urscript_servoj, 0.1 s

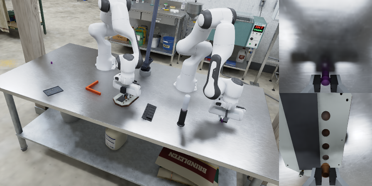R joints 49 29 -4 125 5 26 51, 462 27 56, 1 1 -100, 18 98 1, 11. L joints -23 24 -14 146 30 12 -66, 371 660 21, 0 0 -100, 0 -100 0, 15. Camera 1554 472 842, -80 -26 -54, -36 93 8
servoj([0.8488, 0.5068, -0.0757, 2.1786, 0.0816, 0.4572, 0.8879]) # right
rq_move(219) # right
servoj([-0.4089, 0.4252, -0.2522, 2.5498, 0.5220, 0.2059, -1.1525]) # left
rq_move(207) # left

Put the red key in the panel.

servoj([0.8493, 0.5204, -0.0746, 2.1728, 0.0821, 0.4495, 0.8892]) # right
rq_move(255) # right
rq_move(254) # left
